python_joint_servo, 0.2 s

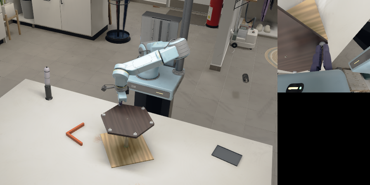R joints -49 62 -77 117 43 79 156, 499 -4 220, -4 -2 -100, -84 -54 5, 6. Torso joints 589. Base. Camera 1850 565 1266, -79 -27 -56, -36 93 6
arm.servo_j([-0.851, 1.074, -1.343, 2.040, 0.751, 1.380, 2.719])
arm.gripper.move(0.006)
torso.move(0.589)
base.move(0.000, 0.000, 0.000)

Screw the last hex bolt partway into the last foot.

arm.servo_j([-0.852, 1.071, -1.346, 2.040, 0.748, 1.381, 2.719])
arm.gripper.move(0.000)
